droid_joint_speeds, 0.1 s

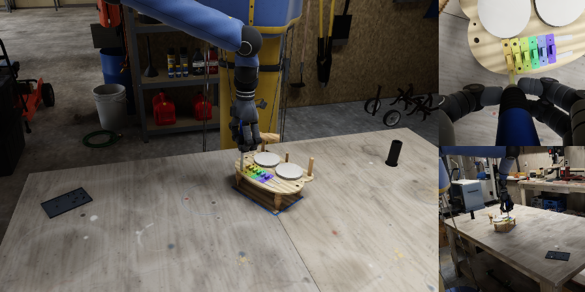R joints 82 7 -111 101 -71 -14 141, 611 127 187, 5 0 -100, 74 67 3, 14, tips 0 -21 158, 15 16 159, -15 16 160. Torso joints 939. Base. Camera 1640 344 793, -83 -24 -50, -28 96 0

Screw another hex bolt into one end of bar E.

[0.00, 0.00, 0.00, 0.00, 0.00, 0.00, 0.00, 1.00, 0.000, 0.000, 0.000, 0.000, 0.000, 0.000, 0.000, 0.000, 0.000, 0.000, 0.000, 0.000, 0.00]
